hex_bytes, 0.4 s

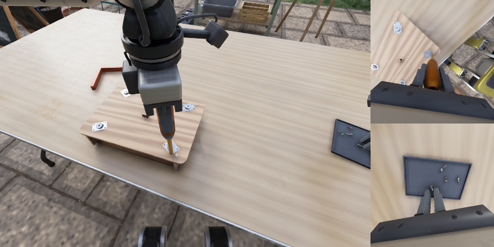R 525 410 249, 0 100 1, 25 -1 97, 10. L -35 234 196, 1 100 0, 18 0 -98, 30. Base. Head 0 52. Camera 434, 0 79 62, 100 0 0

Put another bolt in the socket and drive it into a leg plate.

80B80987A8008007ECE8A800800800800800800FEF800800800800800
